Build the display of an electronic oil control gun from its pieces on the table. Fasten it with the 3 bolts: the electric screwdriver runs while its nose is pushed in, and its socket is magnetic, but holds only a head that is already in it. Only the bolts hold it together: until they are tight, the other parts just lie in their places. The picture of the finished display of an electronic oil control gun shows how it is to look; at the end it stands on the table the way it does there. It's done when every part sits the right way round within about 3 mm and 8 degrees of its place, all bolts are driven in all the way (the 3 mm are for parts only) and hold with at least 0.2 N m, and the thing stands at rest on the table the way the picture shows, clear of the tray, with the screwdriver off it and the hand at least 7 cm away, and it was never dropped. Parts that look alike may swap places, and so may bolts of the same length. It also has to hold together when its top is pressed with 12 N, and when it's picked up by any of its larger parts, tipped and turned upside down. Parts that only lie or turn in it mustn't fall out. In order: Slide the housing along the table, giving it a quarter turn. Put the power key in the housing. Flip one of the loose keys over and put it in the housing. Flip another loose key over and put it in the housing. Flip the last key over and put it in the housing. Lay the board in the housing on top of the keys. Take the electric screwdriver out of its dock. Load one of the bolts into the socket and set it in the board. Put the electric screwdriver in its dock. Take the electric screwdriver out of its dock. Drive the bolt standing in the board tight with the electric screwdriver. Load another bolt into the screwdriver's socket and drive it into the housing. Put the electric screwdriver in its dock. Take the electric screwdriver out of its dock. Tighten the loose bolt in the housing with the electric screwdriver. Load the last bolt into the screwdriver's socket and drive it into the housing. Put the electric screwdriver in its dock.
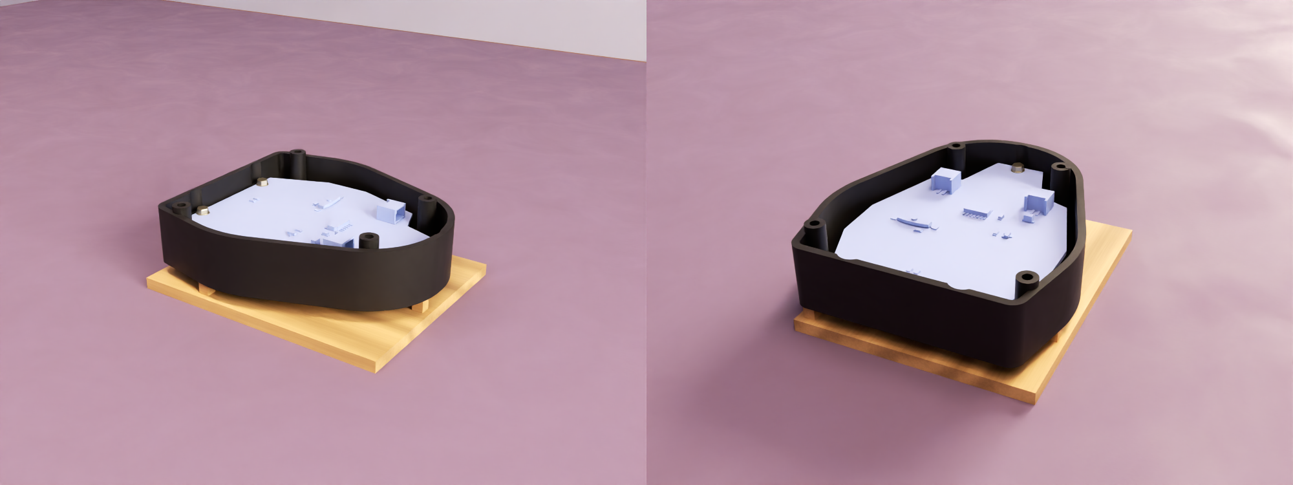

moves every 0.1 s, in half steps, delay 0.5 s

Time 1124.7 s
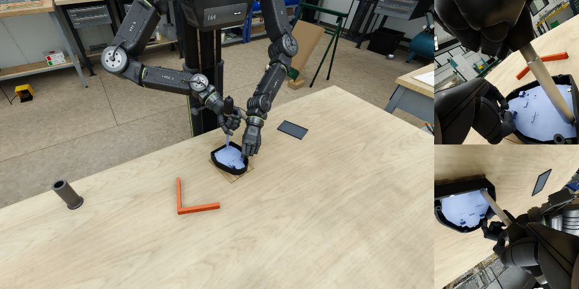C544 R512615383522520405584546529000t534550587i516529561m504529561r492526559l480529555e414577433 L522642380479593469515535593000t514470590i515452592m506463562r492466555l482467550e567583478

L502510502t501500500
Rl501504483 L502512502
Rl501504482
hold
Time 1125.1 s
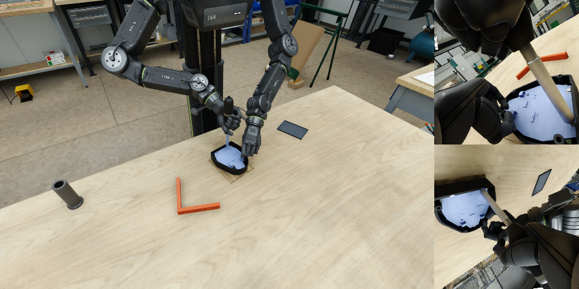C544 R512615383522520405584546529000t534550587i516529561m505529561r492526559l480529555e414577434 L522642380479593469515534593000t514469591i515452592m506463562r492466555l482467550e567583477

Rt495511494i501507482l502504483 Lt500502502
Rl501504482 Lt500503502
hold
Rl501504483 Lt500504502
